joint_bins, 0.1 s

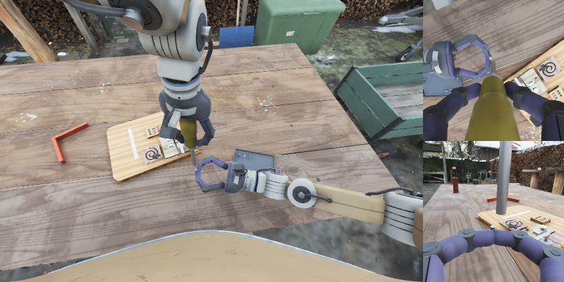R joints 28 30 -81 91 2 23 122, 307 48 100, 20 98 0, 98 -20 0, 0, tips 0 -6 129, 0 5 130. L joints 124 -2 -104 102 -69 30 93, 314 47 254, -3 2 -100, 20 98 1, 22, tips 0 19 145, 0 -19 146. Torso joints 501. Base. Head 0 57. Camera 91 -1 597, 54 0 -84, 0 -100 0

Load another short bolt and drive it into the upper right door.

128 128 128 128 128 128 128 1 128 128 128 128 128 128 127 127 128 128 128 127 129 13 128 128 128 128 128 128 128 128 128 128 128 128
